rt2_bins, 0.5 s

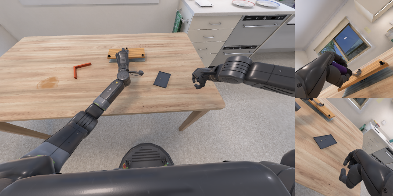R 441 -286 143, 0 0 -100, 100 0 0, 2, tips 18 34 107, 18 60 108, 7 43 74, -10 40 66, -21 39 60. L 731 106 130, 86 8 -51, -51 -3 -86, 22, tips 16 -27 123, 23 -62 125, 6 -66 125, -10 -43 56, -22 -42 50. Base. Head -3 53. Camera 106 -6 561, 53 -3 -84, -6 -100 0

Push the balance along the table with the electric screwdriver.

0 128 128 128 128 128 128 248 128 128 128 128 128 128 128 128 128 128 128 128 128 128 128 130 128 128 128 128 128 236 128 128 128 128 128 128 128 128 128 128 128 128 128 128 128 128 128 128 128 128
